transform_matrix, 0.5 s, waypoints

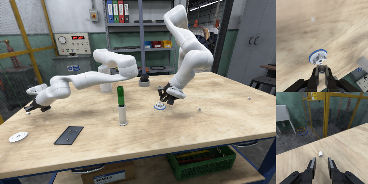R 357 -710 59, -44 -75 -50, -87 50 0, 30. L 433 29 76, -56 -21 -80, -22 -89 39, 13. Camera 1072 -216 415, -91 13 -40, 16 99 -2
right matrix: -0.245 -0.866 -0.436 0.357 -0.430 0.500 -0.752 -0.710 0.869 0.003 -0.495 0.059; gripper: 0.030
left matrix: 0.795 -0.222 -0.564 0.433 -0.397 -0.894 -0.209 0.029 -0.458 0.390 -0.799 0.076; gripper: 0.013

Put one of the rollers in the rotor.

right matrix: -0.245 -0.866 -0.436 0.357 -0.430 0.500 -0.752 -0.711 0.869 0.003 -0.495 0.059; gripper: 0.029
left matrix: 0.797 -0.217 -0.564 0.435 -0.397 -0.892 -0.218 0.027 -0.456 0.398 -0.796 0.068; gripper: 0.000
